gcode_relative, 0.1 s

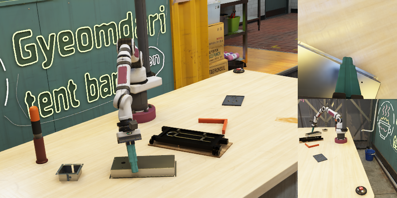R 454 -411 36, 36 -18 -91, -45 -89 0, 0. Camera 1545 -1274 748, -72 63 -31, 67 74 -7

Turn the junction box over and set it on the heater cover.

G91 G1 X-1.4 Y-1.4 Z12.2 A1.4 B-1.8 C0.9 S0.0
